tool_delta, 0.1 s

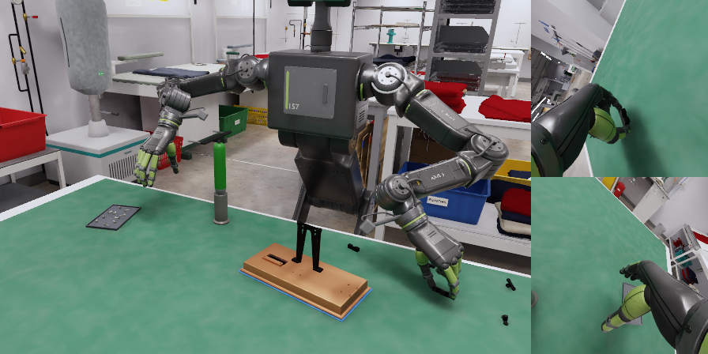R -286 426 1113, 0 100 0, -46 0 -89, 96, tips 15 -12 123, 21 106 124, 4 106 125, -13 107 122, -28 104 102. L 377 527 741, 31 95 1, -47 14 87, 22, tips 16 -21 124, 15 -72 126, 6 -45 63, -10 -42 56, -22 -42 51. Base. Camera 562, 0 36 93, 100 -1 0

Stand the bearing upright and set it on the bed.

Rr500500500 L498500500500516491485t501487497i501513497m500500501r500500500l500500500 B500500500
